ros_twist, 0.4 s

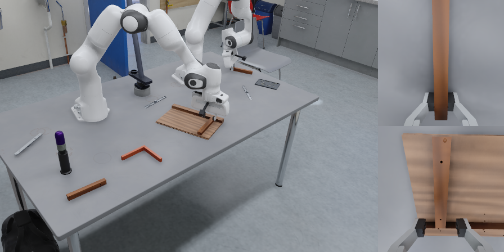R 521 55 60, 1 0 -100, -93 -36 -1, 46. L 98 717 17, 24 11 -97, 40 -92 0, 16. Camera 1582 -1088 986, -61 58 -54, 67 74 4

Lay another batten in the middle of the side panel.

right_twist: {linear: {x: -0.001, y: -0.023, z: 0.058}, angular: {x: -0.01, y: 0.14, z: 0.74}}
right_gripper: {position: 0.046}
left_twist: {linear: {x: 0.022, y: -0.006, z: 0.066}, angular: {x: -0.03, y: 0.00, z: -0.04}}
left_gripper: {position: 0.000}
